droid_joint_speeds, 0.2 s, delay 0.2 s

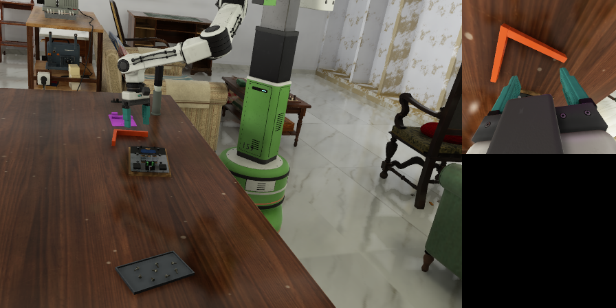R joints -33 75 112 93 -68 -77 31, 751 -90 67, 2 16 -99, -99 14 0, 76. Torso joints 486. Base. Camera 1956 1091 629, -79 -49 -36, -56 82 13

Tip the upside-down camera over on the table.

[0.52, -0.19, -0.17, -0.30, -0.23, -0.38, -1.26, 0.06, 0.002, 0.000, 0.000, 0.00]
